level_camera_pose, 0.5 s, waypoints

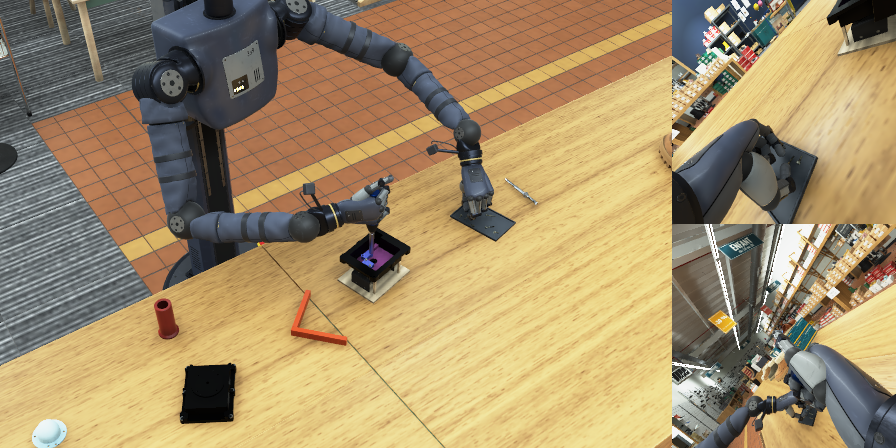R 109 1168 1437, 54 -8 84, 83 -14 -55, 0, tips 69 93 79, 21 37 75, 5 29 65, -11 28 64, -28 40 74. L 352 1403 1583, 2 100 -8, -19 9 98, 3, tips 18 -34 106, 18 -61 108, 6 -43 74, -10 -40 66, -21 -39 60. Base. Camera 1415, 0 67 74, 100 1 0
R527792609554492584583486445000t500500500i500500500m500500500r500500500l500500500 L588851646502600492481509598003t500500500i500500500m500500500r500500500l500500500 B500500500

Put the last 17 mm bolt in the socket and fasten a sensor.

R527790608554489583583488445000t495502500i500501495m500502494r500502495l500500498 L588851645502600492481508598003
